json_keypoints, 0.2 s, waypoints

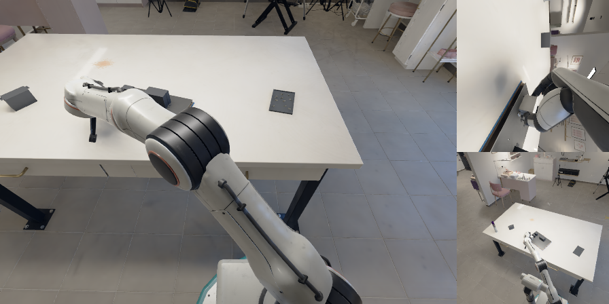R 704 598 53, 71 -24 -66, 32 95 0, 24, tips 22 35 176, 22 97 178, 9 64 89, -14 61 80, -31 59 72. Base. Head 0 50. Camera 18 159 592, 64 0 -77, 0 -100 0
{"arm": {"points": [618.1, 626.7, 132.4, 696.6, 577.4, 53.1, 710.5, 619.0, 53.1], "thumb": [21.8, 35.2, 176.0], "index": [21.8, 97.0, 177.6], "middle": [9.0, 63.8, 89.0], "ring": [-14.0, 60.7, 79.7], "little": [-31.1, 59.4, 72.1]}, "base": [0.0, 0.0, 0.000], "head": [0.000, 0.874]}

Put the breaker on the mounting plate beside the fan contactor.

{"arm": {"points": [618.1, 626.7, 128.9, 698.8, 584.3, 49.5, 708.1, 611.9, 49.6], "thumb": [23.0, 51.0, 173.0], "index": [23.8, 81.2, 174.1], "middle": [9.0, 63.9, 89.0], "ring": [-14.2, 61.1, 79.5], "little": [-30.6, 59.5, 72.1]}, "base": [0.0, -0.1, 0.000]}
